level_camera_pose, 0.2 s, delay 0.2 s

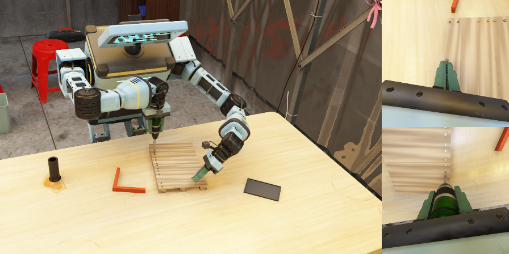R -69 996 1521, 0 100 0, -90 0 -43, 37. L 115 1091 1325, -64 72 -28, -11 27 96, 2. Base. Camera 1150, 5 54 84, 100 -9 0
R483749630500600500410500457037 L529773581436572472489527596002 B500500500

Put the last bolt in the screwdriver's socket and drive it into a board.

R483750630500600500410500457000 L516771579422552464459501591000
